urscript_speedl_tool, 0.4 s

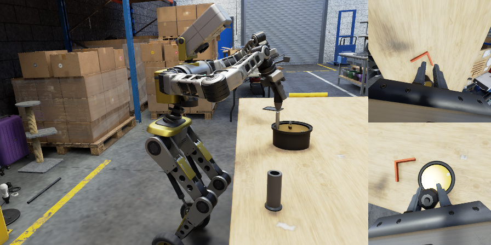R 401 247 1161, 47 87 12, 23 0 -97, 34. L 480 193 1501, 38 90 -19, 81 -43 -40, 19. Base. Camera 467, -2 28 96, 100 6 0

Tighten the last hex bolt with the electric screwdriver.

speedl(in_tool([0.020, -0.001, -0.040, 0.00, 0.00, 0.00]), a=5) # right
rq_move(200) # right
speedl(in_tool([0.000, 0.000, 0.000, 0.00, 0.00, 0.00]), a=5) # left
rq_move(212) # left
set_base([0.000, 0.000, 0.000])
